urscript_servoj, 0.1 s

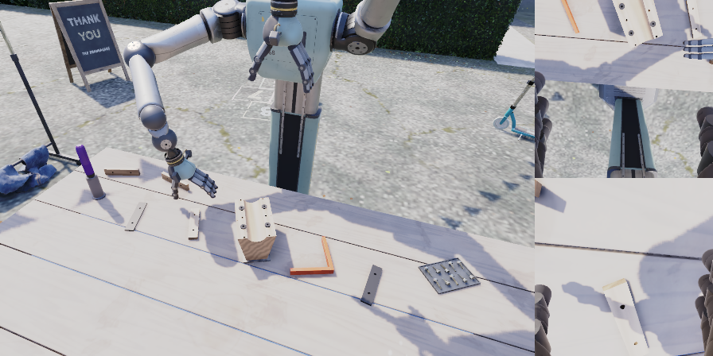R joints 71 45 -96 89 -65 2 28, 490 -213 67, -12 26 -96, -23 93 28, 126, tips 0 -75 145, 23 74 147, 0 74 147, -23 74 147. L joints 139 19 -109 98 -84 45 -107, 478 81 522, 0 0 -100, 0 -100 0, 126, tips 0 76 145, 23 -74 147, 0 -74 147, -23 -74 147. Torso joints 805. Base. Camera 1225 291 807, -75 -24 -61, -32 95 3
servoj([1.2319, 0.7917, -1.6718, 1.5586, -1.1339, 0.0419, 0.4815]) # right
rq_move(0) # right
set_thumb([0.000, -0.075, 0.145]) # right
set_index([0.023, 0.074, 0.147]) # right
set_middle([0.000, 0.074, 0.147]) # right
set_ring([-0.023, 0.074, 0.147]) # right
servoj([2.4313, 0.3302, -1.8997, 1.7047, -1.4668, 0.7928, -1.8643]) # left
rq_move(0) # left
set_thumb([0.000, 0.076, 0.145]) # left
set_index([0.023, -0.074, 0.147]) # left
set_middle([0.000, -0.074, 0.147]) # left
set_ring([-0.023, -0.074, 0.147]) # left
set_torso([0.805])
set_base([0.000, 0.000, 0.0000])

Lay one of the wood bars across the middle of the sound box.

servoj([1.2917, 0.7099, -1.7372, 1.5454, -1.1543, -0.0298, 0.4736]) # right
servoj([2.4261, 0.3336, -1.8980, 1.7122, -1.4619, 0.7865, -1.8564]) # left
set_torso([0.808])
set_base([0.000, 0.000, -0.0004])
